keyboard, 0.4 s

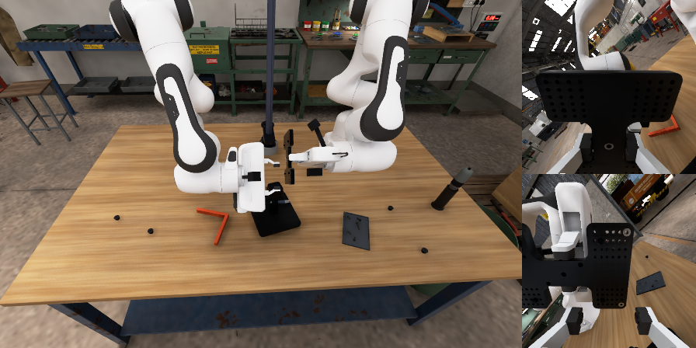R 50 483 496, 100 1 5, 3 70 -71, 56. L 92 423 509, -100 0 -5, -4 70 71, 33. Camera 770, 1 69 72, 100 -1 0

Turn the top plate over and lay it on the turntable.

R> a19 L> d19 w1 x33
